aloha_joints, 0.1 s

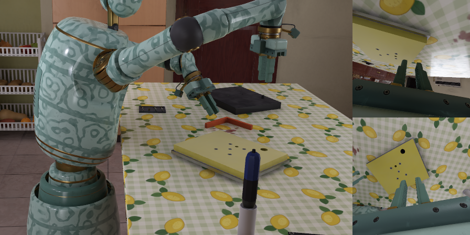R joints 153 49 -122 76 -108 126 -41, 567 -381 291, 0 0 -100, 31 -95 0, 20. L joints 94 10 -82 113 71 -81 71, 491 -137 110, 39 -59 -71, 83 56 0, 20. Torso joints 165. Base. Camera -36 -1709 617, 23 92 -31, 97 -23 4
[1.638, 0.181, -1.427, 1.970, 1.233, -1.414, 1.245, 0.18, 2.668, 0.849, -2.126, 1.323, -1.890, 2.205, -0.717, 0.18, 0.165, 0.000, 0.000, 0.000]

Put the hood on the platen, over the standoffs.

[1.639, 0.175, -1.428, 1.965, 1.233, -1.414, 1.245, 0.18, 2.668, 0.853, -2.128, 1.322, -1.891, 2.204, -0.721, 0.18, 0.165, 0.007, 0.050, 0.041]
